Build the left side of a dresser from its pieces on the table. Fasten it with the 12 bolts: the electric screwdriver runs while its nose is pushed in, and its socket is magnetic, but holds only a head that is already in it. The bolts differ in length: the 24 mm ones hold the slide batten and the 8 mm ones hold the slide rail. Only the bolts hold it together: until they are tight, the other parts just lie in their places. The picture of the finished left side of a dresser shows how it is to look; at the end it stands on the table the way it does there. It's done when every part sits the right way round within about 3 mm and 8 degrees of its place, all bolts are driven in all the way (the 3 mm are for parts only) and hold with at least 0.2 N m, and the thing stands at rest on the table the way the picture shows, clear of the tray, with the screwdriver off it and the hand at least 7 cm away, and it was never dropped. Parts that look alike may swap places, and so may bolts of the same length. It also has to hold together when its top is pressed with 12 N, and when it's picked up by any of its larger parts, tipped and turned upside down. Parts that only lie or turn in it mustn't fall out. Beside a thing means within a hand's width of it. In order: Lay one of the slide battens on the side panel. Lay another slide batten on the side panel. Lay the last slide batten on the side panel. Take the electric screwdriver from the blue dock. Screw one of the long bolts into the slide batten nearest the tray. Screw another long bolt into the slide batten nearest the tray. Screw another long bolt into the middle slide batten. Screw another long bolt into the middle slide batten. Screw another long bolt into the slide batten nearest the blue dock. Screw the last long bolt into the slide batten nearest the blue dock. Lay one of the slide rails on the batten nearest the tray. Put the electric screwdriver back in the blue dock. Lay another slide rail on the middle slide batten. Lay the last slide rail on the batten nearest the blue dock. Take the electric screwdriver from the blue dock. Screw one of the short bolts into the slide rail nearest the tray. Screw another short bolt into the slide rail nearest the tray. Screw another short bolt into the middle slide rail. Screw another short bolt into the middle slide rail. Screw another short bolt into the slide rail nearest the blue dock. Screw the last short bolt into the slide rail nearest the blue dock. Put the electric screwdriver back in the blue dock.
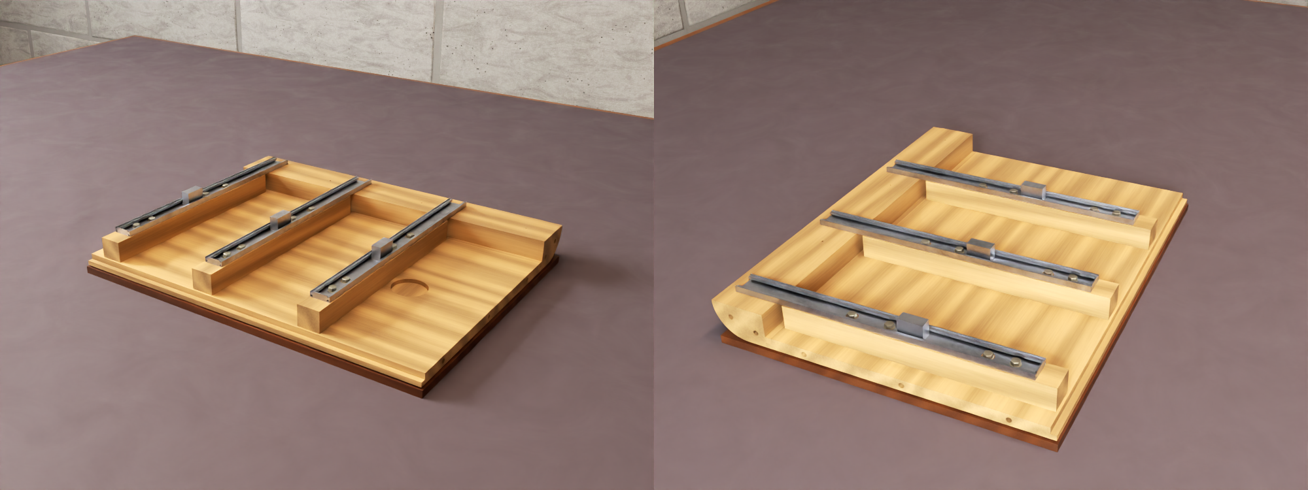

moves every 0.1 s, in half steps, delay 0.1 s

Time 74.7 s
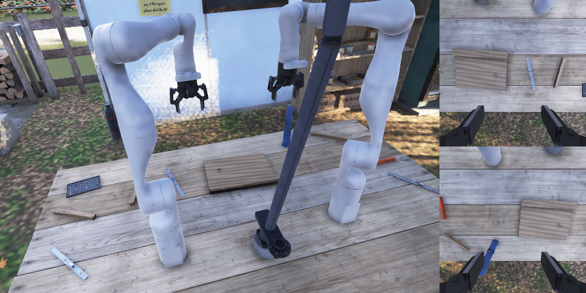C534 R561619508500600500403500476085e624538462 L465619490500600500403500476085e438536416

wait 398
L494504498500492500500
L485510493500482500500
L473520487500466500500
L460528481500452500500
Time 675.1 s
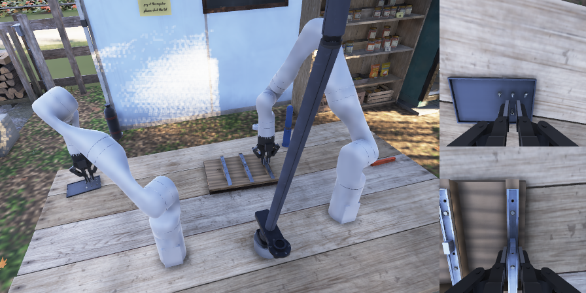C534 R544697505502600500599498516015e579551484 L336701490504600492591500542009e370584437

L500510500
L502514501
L502510501
L500506500
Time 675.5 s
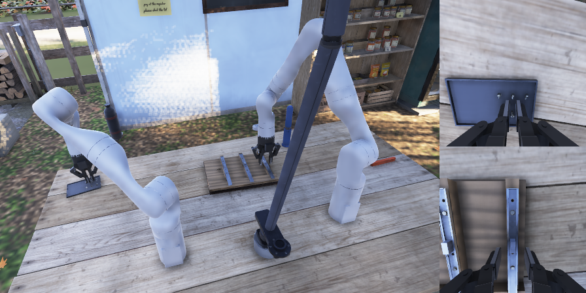C534 R544698505502600500599498516039e579551484 L337703490504600492591500542009e369585438

L498506499
R500492500 L500506500
R502480501 L500506500
R501458503
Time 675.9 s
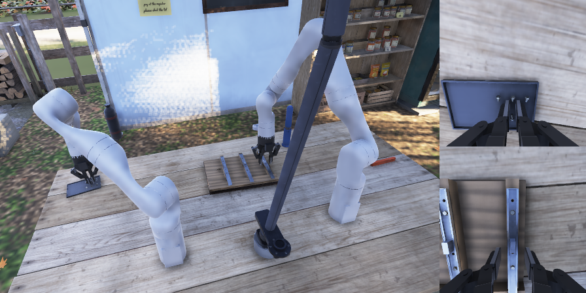C534 R544696505502600500599498516039e580550483 L336705490504600492591500542009e369585438

R503436503e542472473 L500504500
R505422510500498500500
R514420521
R522422536
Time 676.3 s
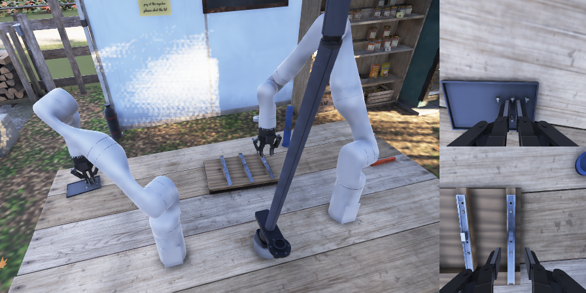C534 R545682507502600501599498517039e590544476 L336705490504600492591500542009e369585438

R534426551497498501524
R538432558
R542436559498498499500
R544438560500498500500
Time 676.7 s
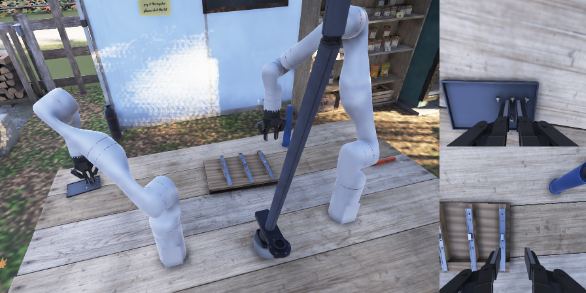C534 R552667517501600500598499518057e598541472 L336705490504600492591500542009e369585438

R547438563500498500500
R548438568500498500500
R550440568498496499500
R552444569
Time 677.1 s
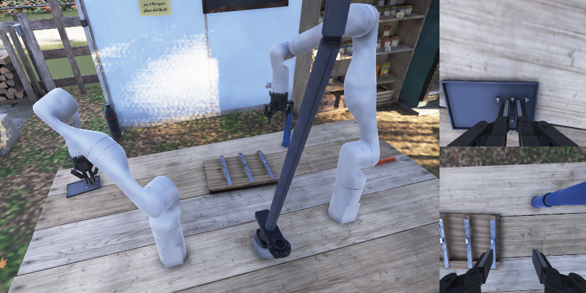C534 R562653531501600501598499520063e604541473 L336705490504600492591500542009e369585438

R551448571497498501500
R551452573499498502500
R551458571500498500500
R545482562500498500500
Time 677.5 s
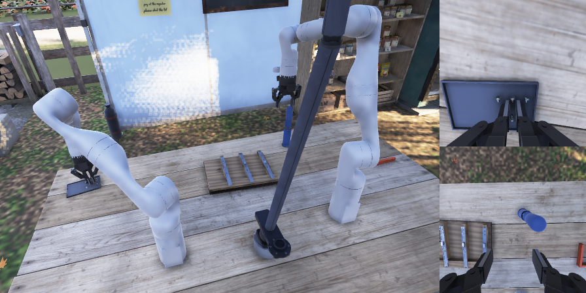C534 R573641546500600500597500523063e607543478 L336705490504600492591500542009e369585438

R540518552498498499500
R527550536
R512568516
R501574504
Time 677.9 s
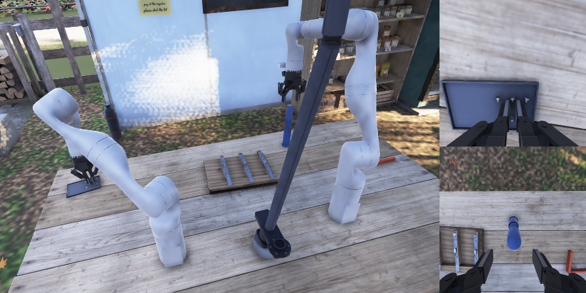C534 R580646556500600499597500524063e609548486 L336705490504600492591500542009e369585438

R500574500
R500558500
R501540498
R501524498502500501500
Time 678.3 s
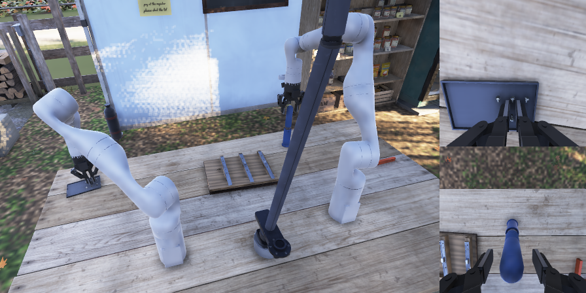C534 R580660556500600499597500524063e608550490 L336705490504600492591500542009e369585438

hold
hold
hold
hold
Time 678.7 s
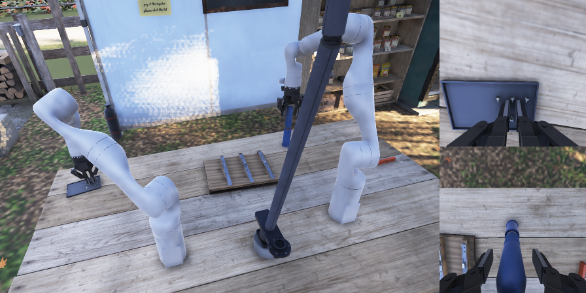C534 R580662555500600500597500524063e608550490 L336705490504600492591500542009e369585438

hold
hold
hold
hold
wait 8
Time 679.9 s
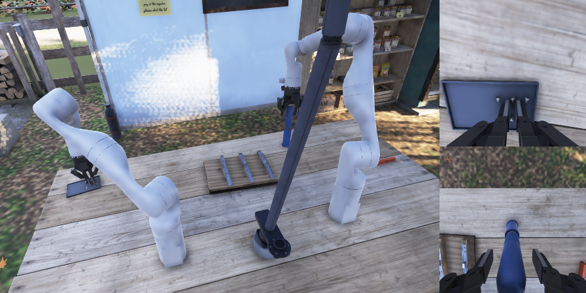C534 R580662555500600500597500524063e608550490 L336705490504600492591500542009e369585438

hold
hold
hold
hold
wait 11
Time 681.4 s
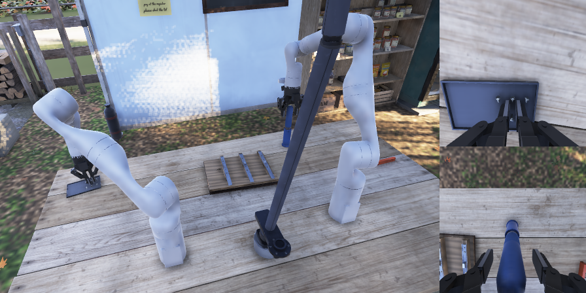C534 R580662555500600500597500524063e608550490 L336705490504600492591500542009e369585438

hold
hold
hold
hold
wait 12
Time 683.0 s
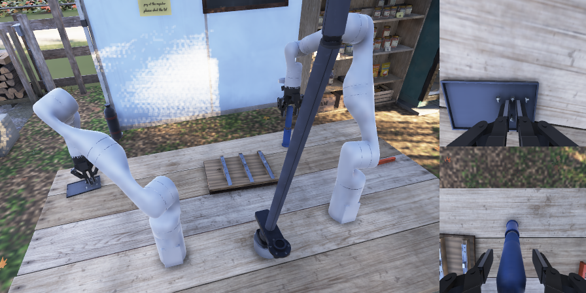C534 R580662555500600500597500524063e608550490 L336705490504600492591500542009e369585438

hold
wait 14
R500500500500500500460
R500500500500500500460
R500500500500500500460
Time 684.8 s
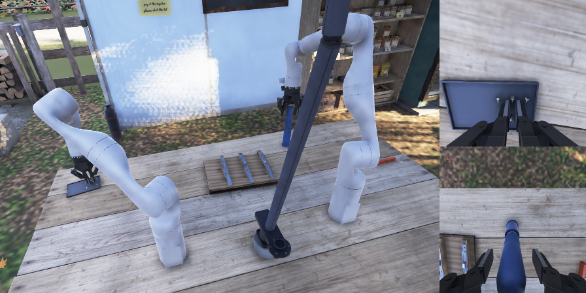C534 R580662555500600500597500524044e608550490 L336705490504600492591500542009e369585438

R500500500500500500460
R500500500500500500490
R500500500500500500490e508502502
R500500500500500500490
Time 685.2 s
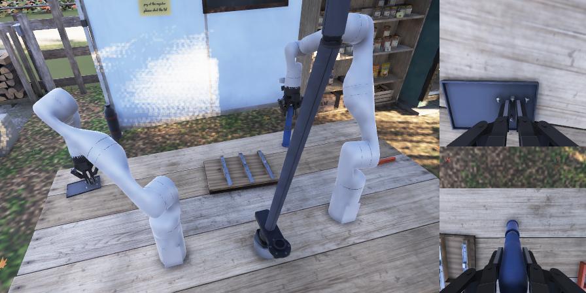C534 R580662555500600500597500524032e609550490 L336705490504600492591500542009e369585438

hold
hold
R500494500
R500482500
R500460500
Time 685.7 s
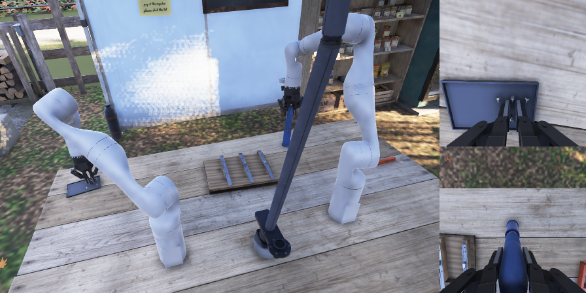C534 R580661555500600500597500524032e610550490 L336705490504600492591500542009e369585438

R500436500
R500424500
R499420502
R499422502
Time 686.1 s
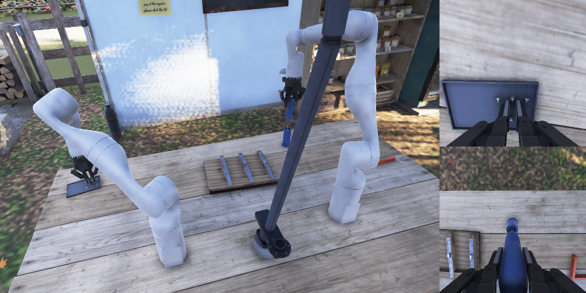C534 R580646555500600500597500524032e609547485 L336705490504600492591500542009e369585438

R499428502
R499442502
R500460500
R501480498
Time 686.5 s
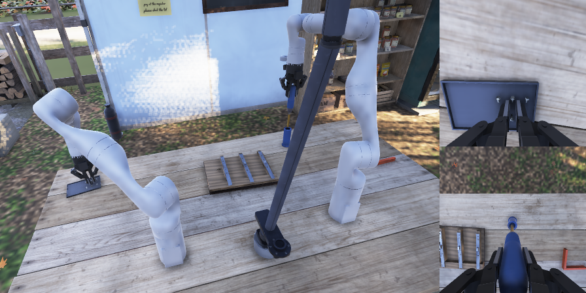C534 R580634555500600500597500524032e609546483 L336705490504600492591500542009e369585438

hold
hold
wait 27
L500504500500500500495
R491496495 L500504500500500500495
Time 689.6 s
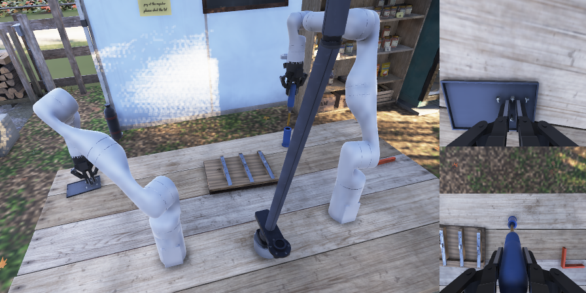C534 R580633555500600500597500524032e609546483 L336705490504600492591500542009e369585438

R480492490 L500504500500500500495
R460486475
R444480459
R428474450
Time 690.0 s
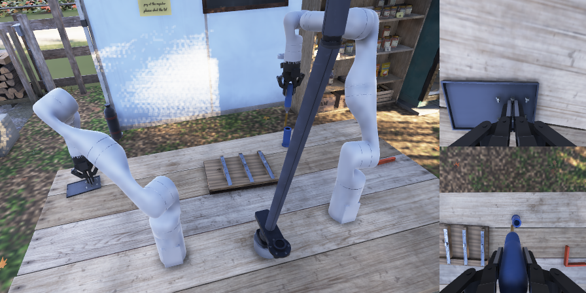C534 R572631550500600500597501524032e606544480 L336705490504600492591500542002e369585438

R422472448501500498500
R418472447 L500498500
R415474444 L502490501
R414474446 L500474500
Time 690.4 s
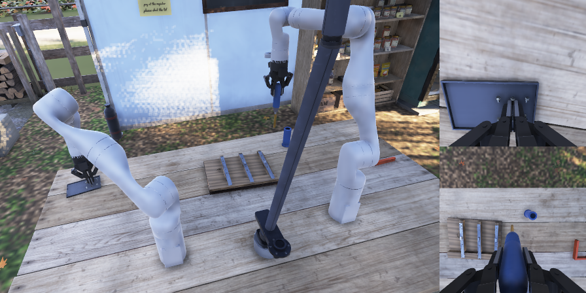C534 R555625539501600500597499523032e600542474 L337704490504600492591500542002e369585438

R412476445 L499458502
R415478444 L497462501
R417482444 L499474502
R416484446e466506502 L500488500
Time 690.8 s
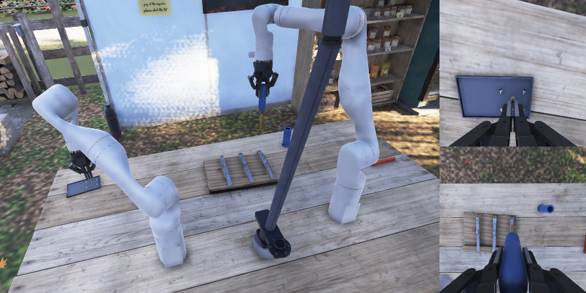C534 R536621527501600500597499523032e592542472 L336697490504600492591500542002e371582437

R414488448
R412490445
R415492444500498500500
R417498443
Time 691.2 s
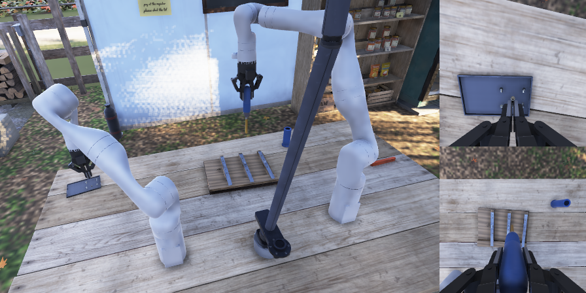C534 R518619515501600500597499524032e583544472 L336696490504600492591500542002e371581437

R417498444
R414500446500500500500
R412502445
R418504447
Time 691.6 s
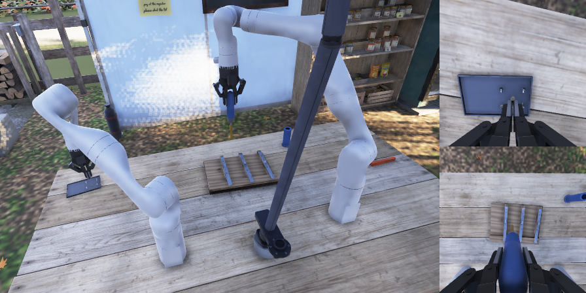C534 R499619503501600500597499524032e570548471 L336696490504600492591500542002e371581437

R426506449
R441504462
R460502475
R480498490
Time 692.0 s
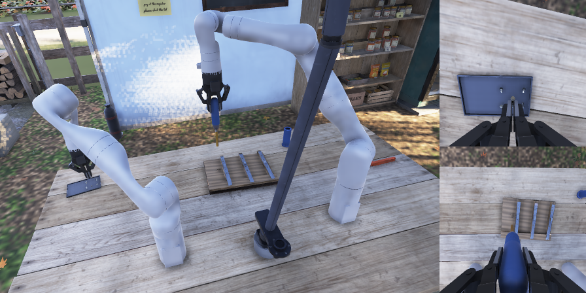C534 R487620494502600500597498524032e559553470 L336696490504600492591500542002e371581437

R493498496
hold
hold
hold
hold
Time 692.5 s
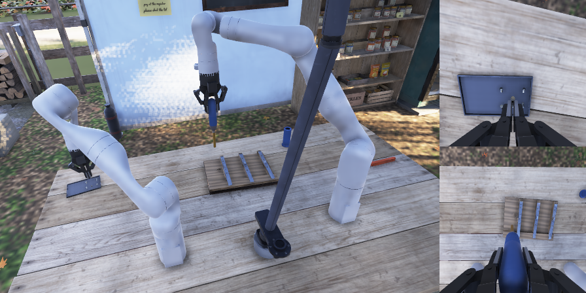C534 R486620494501600500597499524032e559553470 L336696490504600492591500542002e371581437

hold
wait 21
L511498499501504498500
L523496499502510494500e493500487
L544488501504520487500
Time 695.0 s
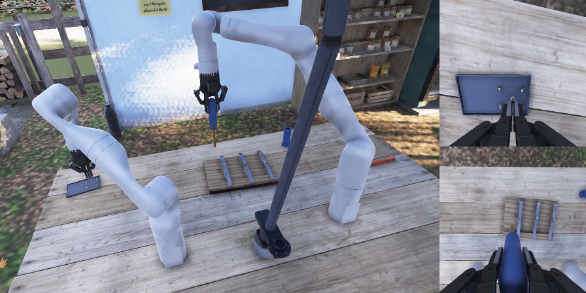C534 R486620494501600500597499524032e559553470 L339696490506600493592498539002e371581436

L565484500504530480500
L588482500506538475500
L598482501506540473500
L599482500509542471500
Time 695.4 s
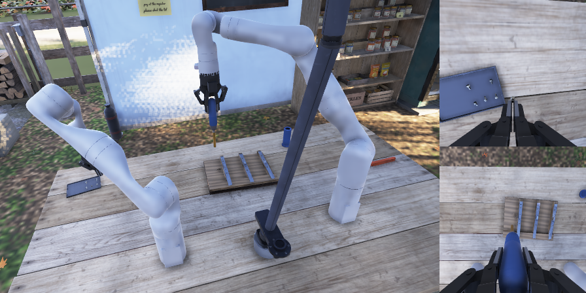C534 R486620494501600500597499524032e559553470 L356692490520598494597481513002e370579431

L600482502512542470500
L600484502512542470500
L602488503513542471500e481520488
L599490500516540469500
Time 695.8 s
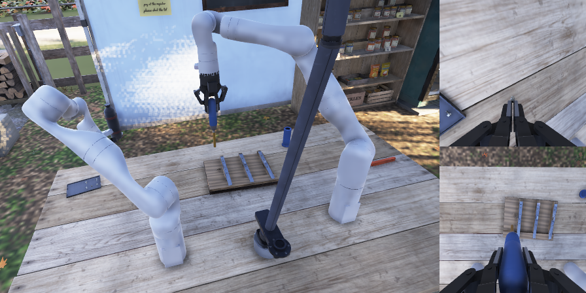C534 R486620494501600500597499524032e559553470 L378689491538592493590461480002e367581428

L597492497518538470500
L605492499520538471500
L604492501522538469500
L602494501524536470500
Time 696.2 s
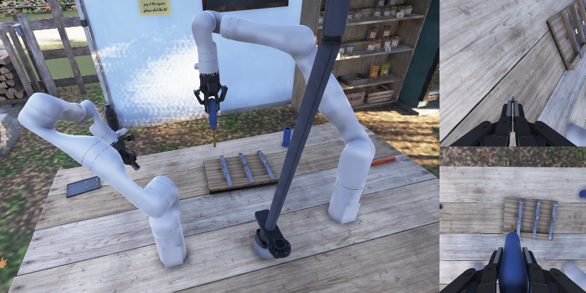C534 R486620494501600500597499524032e559553470 L400687491555583492570449449002e363586426

L603496499524534470500e470550495
L602496501529534469500
L601498500530532470500
L598498501530530470500
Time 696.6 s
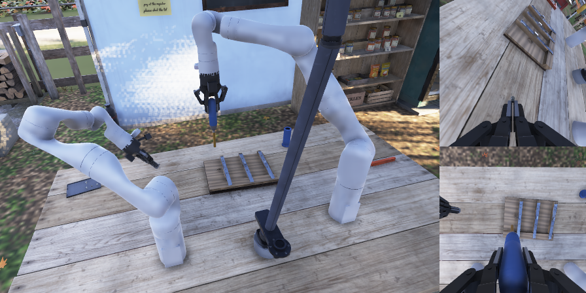C534 R486620494501600500597499524032e559553470 L422686491570571492542450424002e357597426

L601500500532530470500
L601504500534526471500
L601502498534524471500
L600502502535524469500
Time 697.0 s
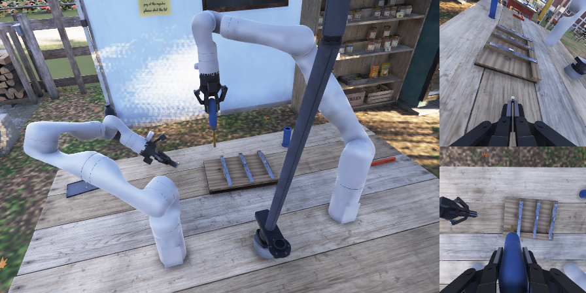C534 R486620494501600500597499524032e559553470 L444686491582557492515466407002e353613429

L599504504537524470500e490608524
L596506503536520472500
L587504502533518475500
L565504501525514481500
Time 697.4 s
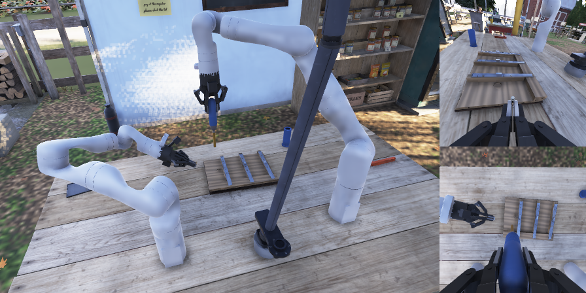C534 R486620494501600500597499524032e559553470 L465687492591541490494491401002e352634435

L540504500517508486500
L516504501
L506502500
hold
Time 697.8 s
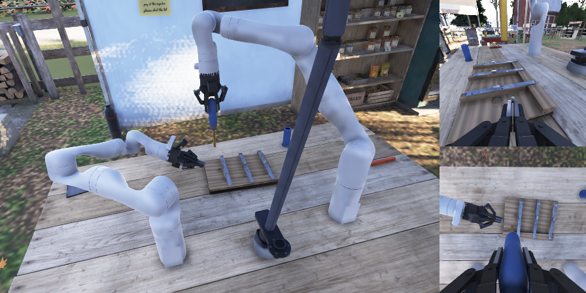C534 R486620494501600500597499524032e559553470 L470688492593536490490499401002e353641437

L500500500500500500500
hold
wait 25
R496500499500504500500
R489504496500510500500
